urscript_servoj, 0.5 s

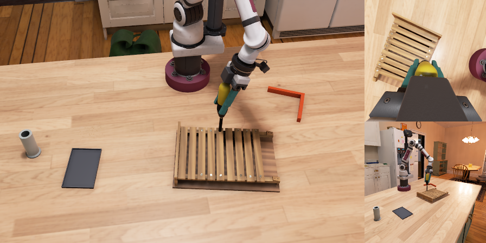R joints -24 18 119 -41 61 106, 316 54 155, 5 -34 -94, -99 -15 0, 34. Camera 1131 -171 995, -67 9 -74, 13 99 0
servoj([-0.4238, 0.3115, 2.0756, -0.7212, 1.0601, 1.8565])
rq_move(147)

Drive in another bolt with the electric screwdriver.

servoj([-0.4222, 0.3208, 2.0862, -0.7234, 1.0359, 1.8766])
rq_move(178)
